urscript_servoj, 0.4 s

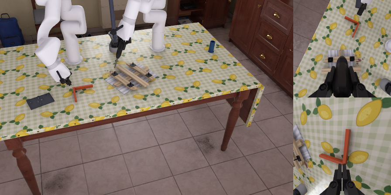R joints -13 5 -9 135 30 53 -46, 448 -406 859, 1 41 -91, 7 -91 -41, 2. L joints 17 1 24 108 14 56 -31, 449 -57 1067, 7 -33 -94, -92 -39 7, 31. Camera 1942 -414 1961, -72 25 -65, 31 95 3
servoj([-0.2224, 0.0796, -0.1593, 2.3613, 0.5177, 0.9319, -0.8101]) # right
rq_move(250) # right
servoj([0.2967, 0.0210, 0.4171, 1.8850, 0.2444, 0.9691, -0.5488]) # left
rq_move(167) # left

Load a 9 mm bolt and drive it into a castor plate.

servoj([-0.1775, 0.0712, -0.1324, 2.3501, 0.5474, 0.9935, -0.4516]) # right
rq_move(255) # right
servoj([0.3528, 0.1429, 0.4506, 1.8082, 0.1362, 0.8995, -0.4302]) # left
rq_move(255) # left
